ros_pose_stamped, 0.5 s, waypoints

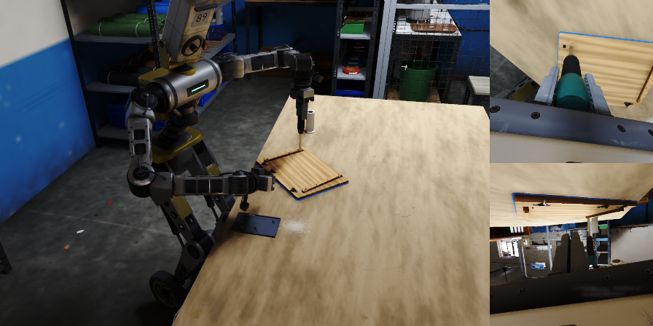R 459 -47 82, -1 92 -40, -99 -7 -14, 2. L 387 288 181, 0 0 -100, 83 -55 0, 36. Base. Camera 1139 -1091 888, -52 69 -51, 81 59 -4
right_pose: {position: {x: 0.4588, y: -0.0466, z: 0.0819}, orientation: {x: -0.638, y: 0.542, z: 0.359, w: 0.412}}
right_gripper: {position: 0.0017}
left_pose: {position: {x: 0.3869, y: 0.2882, z: 0.1813}, orientation: {x: -0.882, y: -0.472, z: -0.002, w: 0.001}}
left_gripper: {position: 0.0357}
base: {forward: 0.0000, left: 0.0000, turn_left: 0.000}

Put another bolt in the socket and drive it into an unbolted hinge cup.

right_pose: {position: {x: 0.4421, y: -0.0101, z: 0.0750}, orientation: {x: -0.537, y: 0.534, z: 0.460, w: 0.464}}
right_gripper: {position: 0.0000}
left_pose: {position: {x: 0.3870, y: 0.2882, z: 0.1762}, orientation: {x: -0.885, y: -0.466, z: -0.002, w: 0.001}}
left_gripper: {position: 0.0258}
base: {forward: 0.0000, left: -0.0001, turn_left: 0.000}
